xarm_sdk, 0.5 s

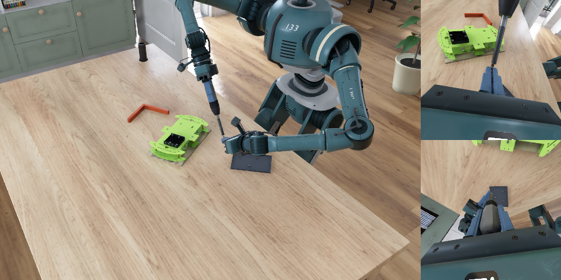R 426 16 237, -1 50 -87, -62 -68 -39, 31. L 426 106 101, 2 -88 -48, -100 -1 -2, 2. Base. Camera 1107 1067 1017, -43 -67 -61, -84 54 0
right.set_servo_cartesian([426.0, 16.3, 237.0, -155.9, 18.4, -34.2])
right.set_gripper_position(241)
left.set_servo_cartesian([425.8, 105.6, 101.2, -177.5, -61.0, -91.8])
left.set_gripper_position(14)
base.move(0.0, 0.0, 0.0)

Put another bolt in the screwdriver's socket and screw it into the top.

right.set_servo_cartesian([425.9, 16.2, 237.9, -155.8, 18.5, -34.2])
right.set_gripper_position(3)
left.set_servo_cartesian([425.6, 98.8, 108.3, -177.1, -61.2, -92.3])
left.set_gripper_position(1)
base.move(-0.1, -0.2, 0.0)
